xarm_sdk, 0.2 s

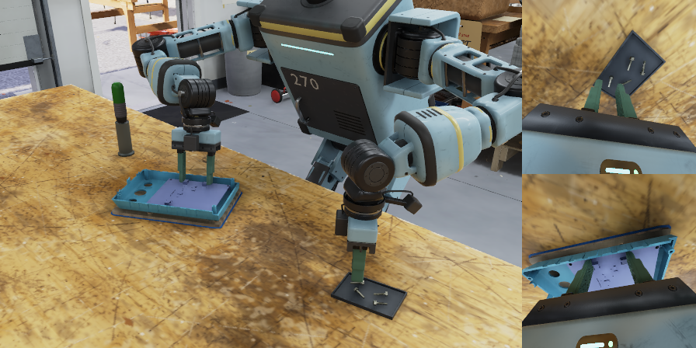R 475 -88 39, 18 11 -98, -53 85 0, 60. L 499 413 36, 0 0 -100, 82 58 0, 25. Base. Camera 1156 832 597, -63 -64 -44, -71 71 -1
right.set_servo_cartesian([475.0, -88.0, 38.9, -180.0, 12.0, -148.3])
right.set_gripper_position(461)
left.set_servo_cartesian([499.1, 412.9, 35.6, -179.9, 0.1, 125.2])
left.set_gripper_position(196)
base.move(0.0, 0.0, 0.0)

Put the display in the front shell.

right.set_servo_cartesian([475.0, -88.0, 36.9, -180.0, 12.0, -148.3])
right.set_gripper_position(554)
base.move(0.2, -0.3, 0.0)
